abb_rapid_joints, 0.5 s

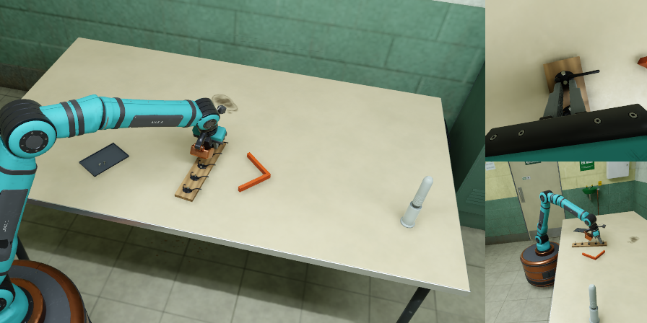R joints 18 22 91 16 50 136, 887 -224 29, 35 10 -93, 29 -96 0, 12. Base. Camera -94 -1009 1199, 59 39 -71, 60 -80 5
MoveAbsJ [18.3,21.8,91.3,15.7,50.3,136.4], vmax, fine, tool0;
g_MoveTo 12.2;
Set_base [0.0,0.0,0.0];

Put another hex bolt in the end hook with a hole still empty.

MoveAbsJ [18.4,21.6,91.1,15.7,50.8,136.4], vmax, fine, tool0;
g_MoveTo 12.1;
Set_base [0.0,0.2,0.0];
